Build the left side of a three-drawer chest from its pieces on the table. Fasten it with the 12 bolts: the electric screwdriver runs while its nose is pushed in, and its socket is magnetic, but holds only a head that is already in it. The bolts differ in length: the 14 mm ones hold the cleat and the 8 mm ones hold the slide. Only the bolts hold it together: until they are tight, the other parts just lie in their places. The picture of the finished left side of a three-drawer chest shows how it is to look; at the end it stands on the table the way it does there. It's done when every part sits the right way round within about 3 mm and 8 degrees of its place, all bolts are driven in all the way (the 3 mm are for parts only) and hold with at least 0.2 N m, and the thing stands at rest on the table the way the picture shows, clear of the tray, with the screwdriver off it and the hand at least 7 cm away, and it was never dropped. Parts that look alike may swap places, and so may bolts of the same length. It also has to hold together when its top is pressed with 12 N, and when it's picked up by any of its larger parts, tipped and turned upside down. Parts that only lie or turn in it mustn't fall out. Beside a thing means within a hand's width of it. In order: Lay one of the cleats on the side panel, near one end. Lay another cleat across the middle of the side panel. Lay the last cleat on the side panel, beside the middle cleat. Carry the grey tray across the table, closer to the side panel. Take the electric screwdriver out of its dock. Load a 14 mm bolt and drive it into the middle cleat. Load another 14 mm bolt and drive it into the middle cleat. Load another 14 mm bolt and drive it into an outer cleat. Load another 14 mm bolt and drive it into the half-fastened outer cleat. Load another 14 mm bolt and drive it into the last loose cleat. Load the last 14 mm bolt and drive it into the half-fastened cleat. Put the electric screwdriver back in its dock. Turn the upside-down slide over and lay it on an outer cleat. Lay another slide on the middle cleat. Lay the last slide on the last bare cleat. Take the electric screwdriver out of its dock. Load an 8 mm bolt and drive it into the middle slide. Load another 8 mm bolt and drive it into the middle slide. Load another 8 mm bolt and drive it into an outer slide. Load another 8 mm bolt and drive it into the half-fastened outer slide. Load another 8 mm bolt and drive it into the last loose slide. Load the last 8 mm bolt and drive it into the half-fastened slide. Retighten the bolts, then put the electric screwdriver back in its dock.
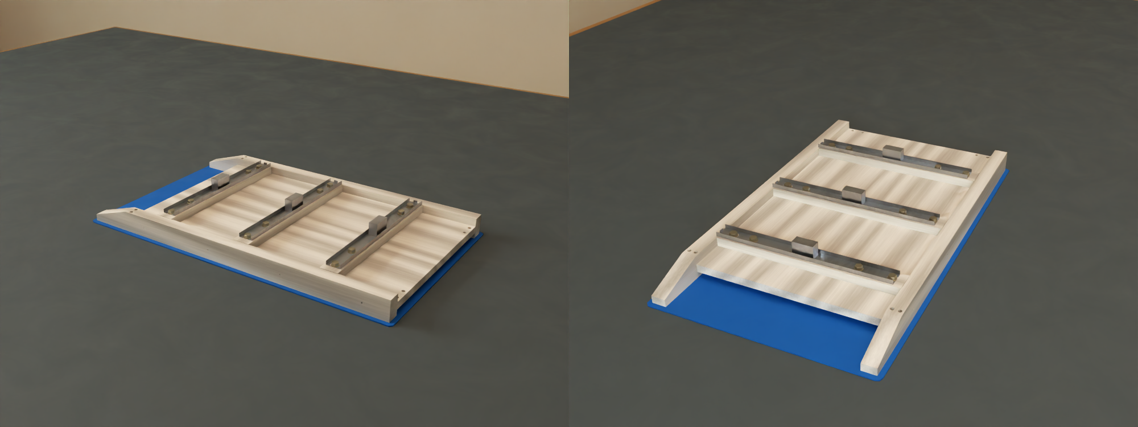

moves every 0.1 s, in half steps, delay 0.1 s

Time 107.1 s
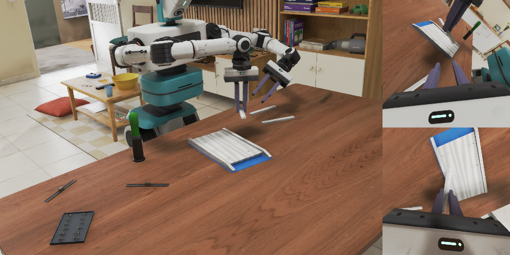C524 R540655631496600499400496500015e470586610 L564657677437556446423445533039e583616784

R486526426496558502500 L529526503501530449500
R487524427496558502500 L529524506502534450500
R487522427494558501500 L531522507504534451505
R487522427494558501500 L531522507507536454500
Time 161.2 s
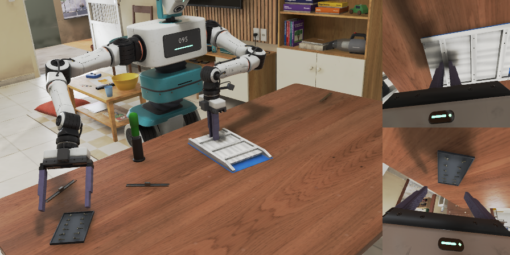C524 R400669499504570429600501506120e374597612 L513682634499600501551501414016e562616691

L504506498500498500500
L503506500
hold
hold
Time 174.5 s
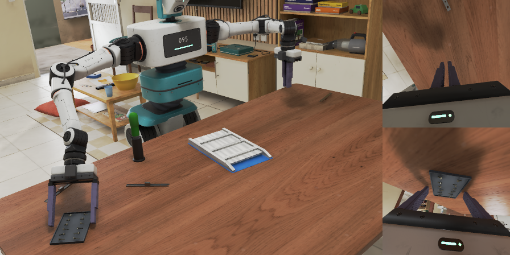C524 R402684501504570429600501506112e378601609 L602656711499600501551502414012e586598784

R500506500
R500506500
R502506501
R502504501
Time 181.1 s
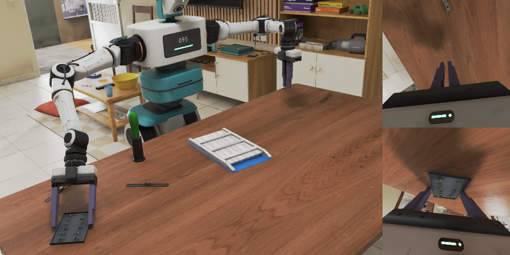C524 R403685501503570429600501506096e378601609 L602656711499600502551502414012e586598784

R500498500
hold
hold
hold
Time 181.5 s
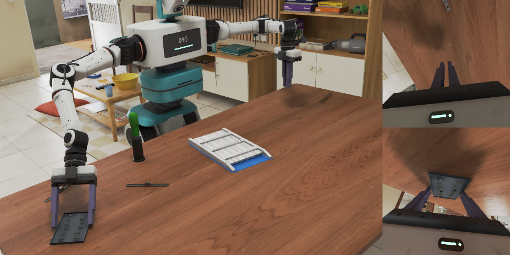C524 R402685501503571429600501506096e379601609 L602656711499600501551502414012e586598784

hold
hold
hold
hold
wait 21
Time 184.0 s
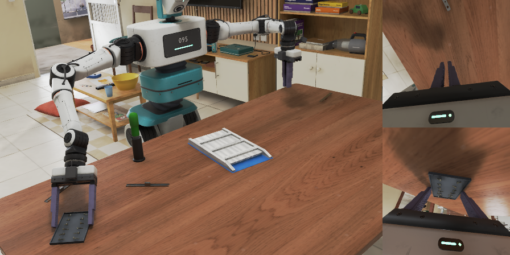C524 R402685501503571429600501506096e379601609 L602656711499600501551502414012e586598784

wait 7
R500496500
R500494500
hold
R500492500
R500490500
hold
hold
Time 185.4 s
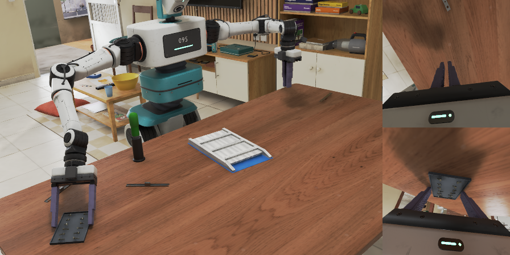C524 R402685501504571430600501506096e378601609 L602656711499600502551502414012e586598784

hold
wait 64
R500488500
R500484500
R500480500
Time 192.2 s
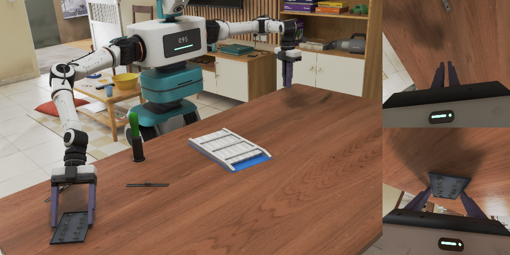C524 R402684501503571429600501506096e378601609 L602656711499600502551502414012e586598784

R500478503
R500478503
R502484501
R502490501
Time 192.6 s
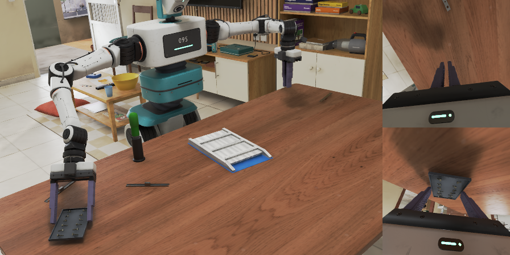C524 R402681501503571429600501506096e377600610 L602656711499600502551502414012e586598784

hold
hold
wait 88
R500490500
R500484500
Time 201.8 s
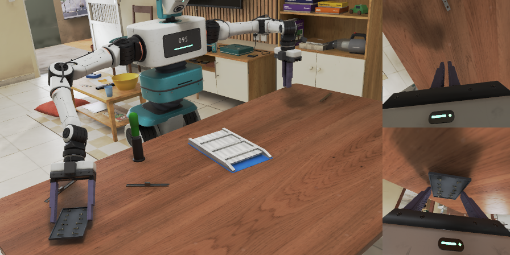C524 R402681501503571429600501506096e377600610 L602656711499600502551502414012e586598784

R502472501
R503460503
R502454501
R499454502
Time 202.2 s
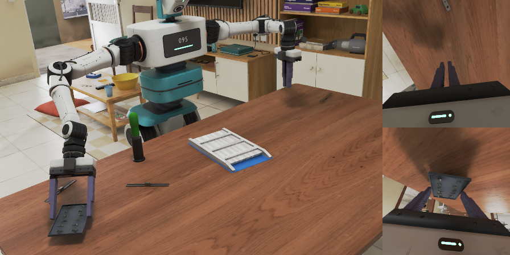C524 R403677501503571430600501506096e376599611 L602656711499600502551502414012e586598784

R502454504
R508452506497498500500
R518460515497494500500
R531468525498490499500
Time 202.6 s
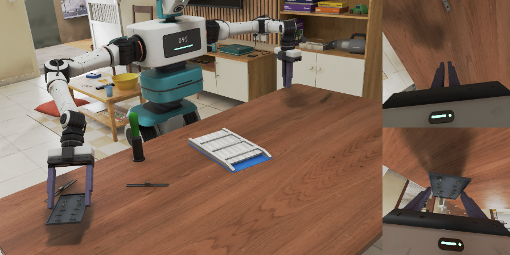C524 R403668501504571429600502507096e373597613 L602656711499600502551502414012e586598784

R544480534498486499500
R555488540498484499500
R563494547498482499500
R567496548499480502500
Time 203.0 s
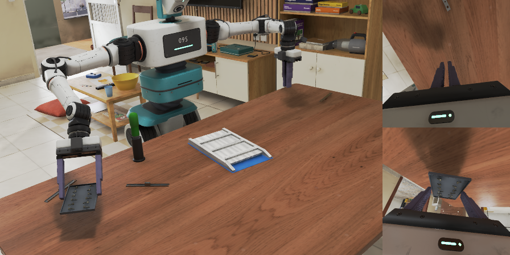C524 R410664507510570430599501515096e369596617 L602656711499600502551502414012e586598784

R567496550500480500500
R567494550498482499500
R564494551498482499500
R564496551498480499500
